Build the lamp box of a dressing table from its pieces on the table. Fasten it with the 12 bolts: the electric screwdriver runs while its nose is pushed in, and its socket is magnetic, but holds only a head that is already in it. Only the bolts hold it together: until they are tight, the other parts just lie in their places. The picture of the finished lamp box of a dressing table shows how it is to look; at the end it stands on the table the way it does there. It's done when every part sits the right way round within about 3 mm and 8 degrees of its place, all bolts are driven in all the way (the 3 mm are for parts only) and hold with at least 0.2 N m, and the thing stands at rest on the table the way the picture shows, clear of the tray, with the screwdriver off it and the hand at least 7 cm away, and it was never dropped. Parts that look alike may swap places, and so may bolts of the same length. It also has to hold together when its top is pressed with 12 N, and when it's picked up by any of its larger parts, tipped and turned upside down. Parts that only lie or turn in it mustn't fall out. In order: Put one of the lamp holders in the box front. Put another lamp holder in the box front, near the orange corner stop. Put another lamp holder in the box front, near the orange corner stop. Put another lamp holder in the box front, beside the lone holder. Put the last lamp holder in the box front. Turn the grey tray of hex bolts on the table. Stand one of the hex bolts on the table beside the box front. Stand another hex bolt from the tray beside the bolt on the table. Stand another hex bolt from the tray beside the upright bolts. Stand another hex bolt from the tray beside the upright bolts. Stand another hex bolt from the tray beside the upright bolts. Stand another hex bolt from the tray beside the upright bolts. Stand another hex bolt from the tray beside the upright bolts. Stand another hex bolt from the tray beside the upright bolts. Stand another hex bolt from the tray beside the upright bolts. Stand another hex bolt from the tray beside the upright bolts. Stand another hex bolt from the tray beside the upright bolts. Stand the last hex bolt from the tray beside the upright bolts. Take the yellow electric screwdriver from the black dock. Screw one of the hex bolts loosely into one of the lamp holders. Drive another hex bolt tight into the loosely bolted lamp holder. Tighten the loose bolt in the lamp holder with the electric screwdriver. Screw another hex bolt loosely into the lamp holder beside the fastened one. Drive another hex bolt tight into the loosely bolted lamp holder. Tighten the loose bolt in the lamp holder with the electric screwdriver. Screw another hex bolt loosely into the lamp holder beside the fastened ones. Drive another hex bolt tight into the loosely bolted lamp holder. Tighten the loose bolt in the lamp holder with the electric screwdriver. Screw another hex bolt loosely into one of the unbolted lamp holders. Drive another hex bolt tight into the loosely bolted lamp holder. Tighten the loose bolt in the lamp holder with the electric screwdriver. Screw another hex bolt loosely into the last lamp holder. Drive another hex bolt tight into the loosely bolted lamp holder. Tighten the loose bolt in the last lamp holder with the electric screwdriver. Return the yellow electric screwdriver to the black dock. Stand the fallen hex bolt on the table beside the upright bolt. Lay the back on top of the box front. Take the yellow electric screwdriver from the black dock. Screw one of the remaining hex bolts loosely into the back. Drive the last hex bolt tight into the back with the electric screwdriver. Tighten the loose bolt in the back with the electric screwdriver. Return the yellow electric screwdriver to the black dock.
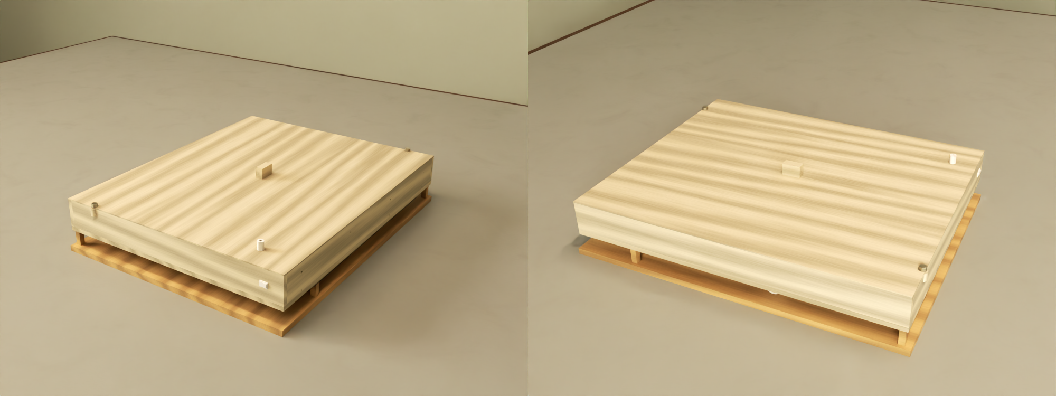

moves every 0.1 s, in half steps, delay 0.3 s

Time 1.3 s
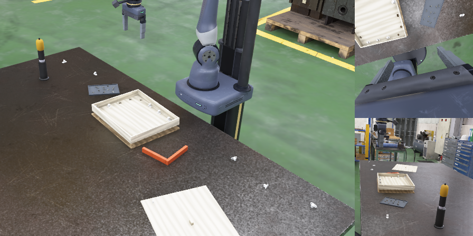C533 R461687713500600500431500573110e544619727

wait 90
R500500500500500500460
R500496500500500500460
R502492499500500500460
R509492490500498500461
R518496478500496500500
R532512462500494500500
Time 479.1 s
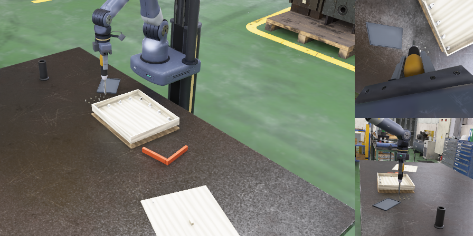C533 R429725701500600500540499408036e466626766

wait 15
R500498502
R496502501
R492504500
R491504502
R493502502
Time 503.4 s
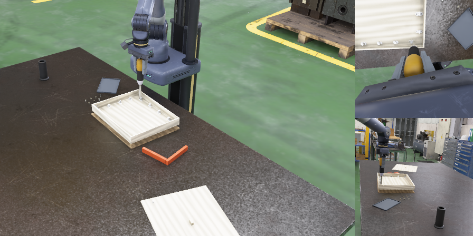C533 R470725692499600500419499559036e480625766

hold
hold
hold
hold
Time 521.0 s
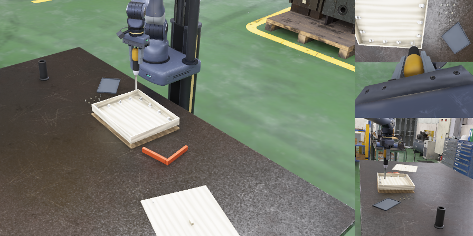C533 R463710688500600500413500550036e478624767

R402518495
R406522496
R417528496
R431534498
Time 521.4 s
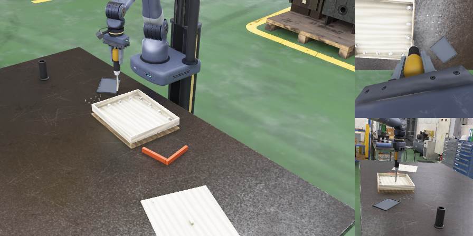C533 R442712687500600500413500550036e470627762

R453536497
R476532498
R489524502
R495514503
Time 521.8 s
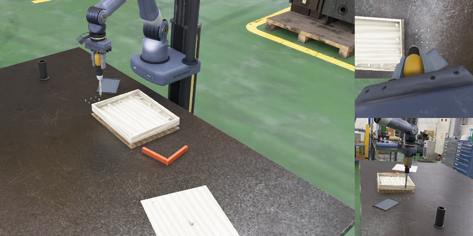C533 R424718686500600500413500550036e462632756

R500506502
R501502502
hold
hold
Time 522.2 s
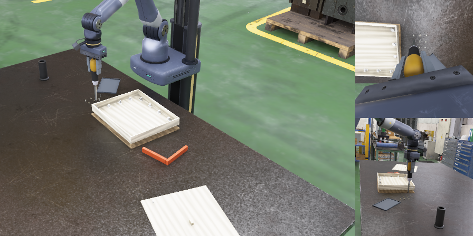C533 R420724685500600500413499550036e459634753

R500496502
hold
hold
hold
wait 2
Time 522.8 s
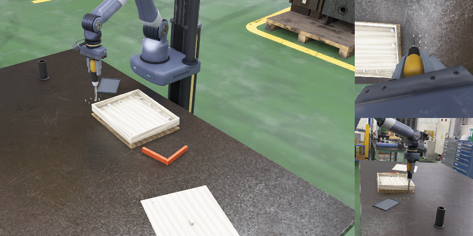C533 R420725685500600500413499550036e459634753

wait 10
R501498502
R503500505
R506502508
R506504508
R506504508
R505502505
R501502502
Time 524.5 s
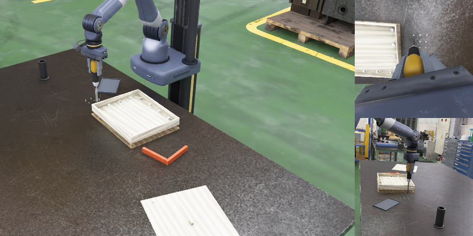C533 R421726686499600500413499550036e459634754

R501504502
R500502502
hold
R500498502
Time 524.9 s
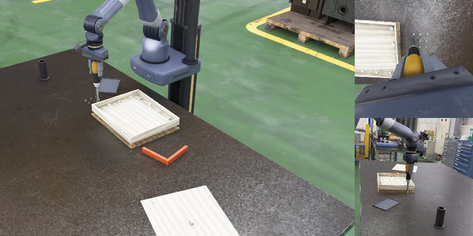C533 R421727686500600500413499550036e459634754

hold
hold
R501496502
hold
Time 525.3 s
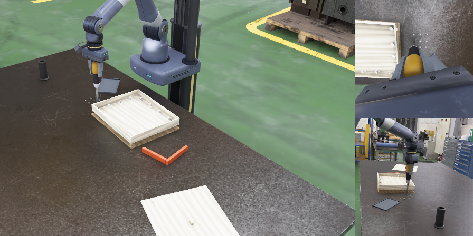C533 R421728686500600500413499550036e459634753

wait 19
R500500502
R498504501
R497504503500490500500
R499502504500476500500
R501502502500456500500
R502502500498436500500
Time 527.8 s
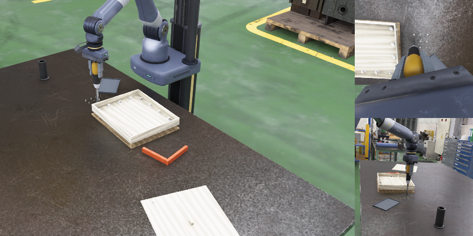C533 R421728686500600500413500550036e459634753

R501502502498424500500
R501502502498420500500
R501500502498416500500
R501500502500414500500
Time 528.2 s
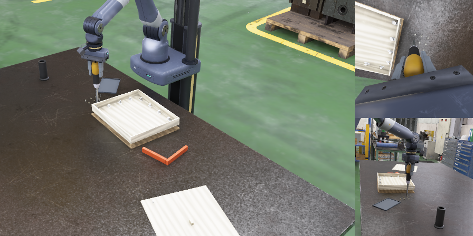C533 R421729686500600501402499520036e459634753

R501502502500414500500
R504500501499412498500
R502500500499412498500
R502500500498412500500
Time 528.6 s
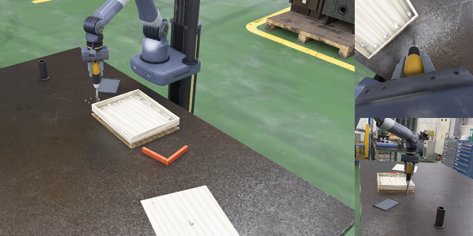C533 R421729687499600500408499460036e459634753

R501500502498414500500
R500500502498416500500
R500500502500416500500
R500498502500420500500
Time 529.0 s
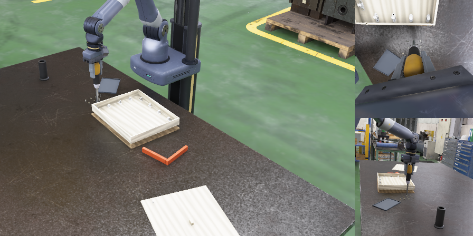C533 R422729687500600500452500412036e459634753

R499498504500422500500
R499500504500424500500
R499500504500444500500
R500502502500476500500
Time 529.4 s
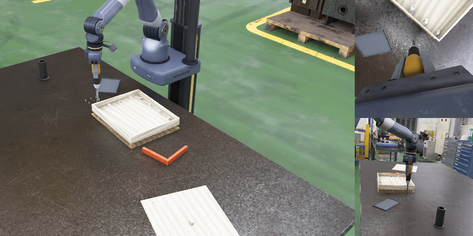C533 R422729687500600500513500401036e459634753

hold
hold
R497502503
hold
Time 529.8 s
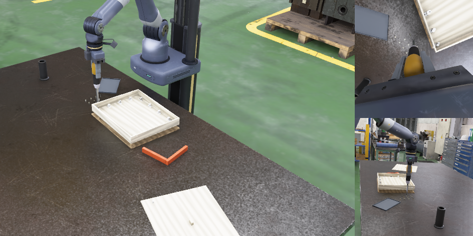C533 R422729687501600499550499414036e459634754

hold
hold
hold
hold
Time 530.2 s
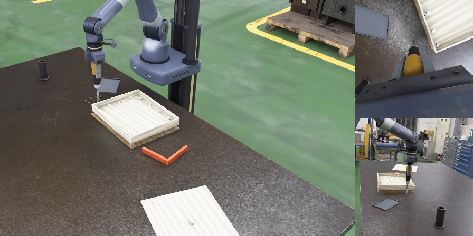C533 R422729687501600499551499414036e459634753

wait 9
R500500502
R500496502
R500490502
R498478501
R504462501500500500500
R518446502500496500500
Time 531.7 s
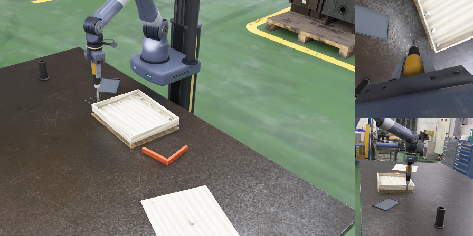C533 R422729687501600499551499414036e459634754

R538438503500492500500
R567440504500488500500
R589448505500484500500
R601458506500480500500
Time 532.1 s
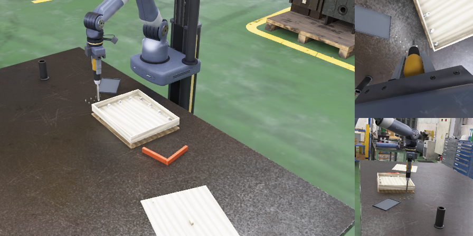C533 R423722687501600500552500414036e461632756

R602470504500480500500
R603480506500480500500
R593496506500482498500
R560520506499488498500
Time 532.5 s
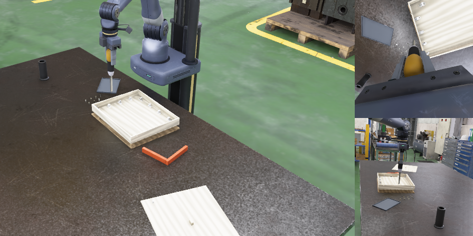C533 R441711687500600500561500421036e470627762

R532538504
R512536503500498500500
R503526503
R500514502
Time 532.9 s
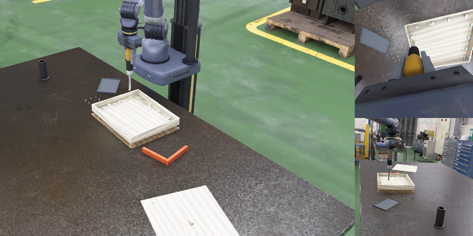C533 R460711688500600500571500429036e477625766

R500506502
R500500502
hold
hold
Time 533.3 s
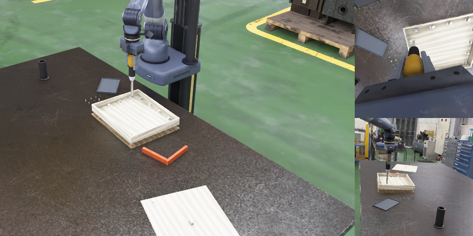C533 R462718688500600500571500430036e477625764

hold
hold
hold
hold
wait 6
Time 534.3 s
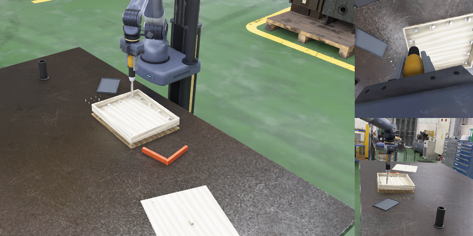C533 R462718688500600500571500430036e477625764

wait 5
R500498502
R497504505
R493508511
R496508509
R499504504
R500504502
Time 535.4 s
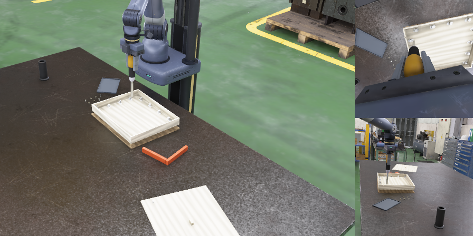C533 R462719688500600500571500430036e477625764

R500504502
hold
hold
hold
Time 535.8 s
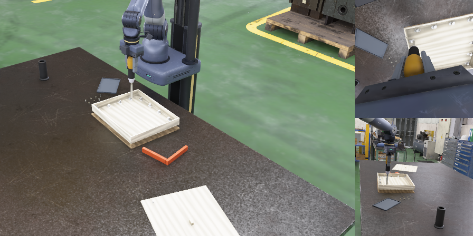C533 R461721689500600500571500430036e477626764

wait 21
R500498502
R499502504
R499508504
hold
hold
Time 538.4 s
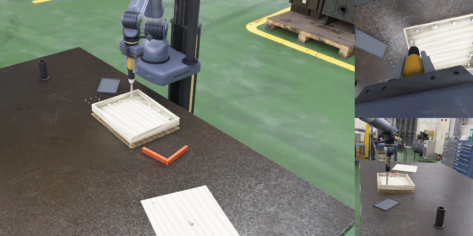C533 R461722689500600500571500430036e477626764

hold
hold
hold
hold
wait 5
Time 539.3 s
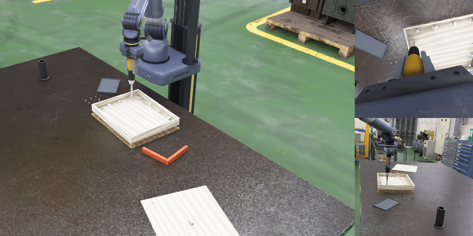C533 R461723689500600500571500430036e476626763

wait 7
R498498501
R498504501
R500506502
hold
hold
hold
R499504504
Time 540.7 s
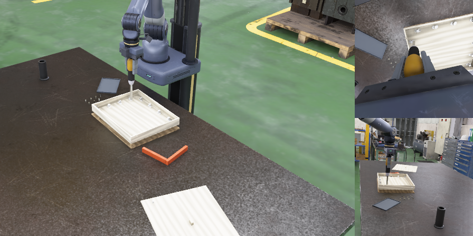C533 R461723689500600500571500430036e476626763

R499508504
R499510504
hold
R501506502
hold
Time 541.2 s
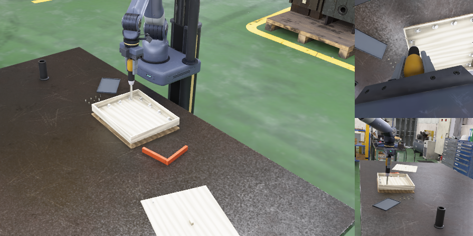C533 R461724689500600499571500430036e476626763

hold
hold
R500504502
R500500502
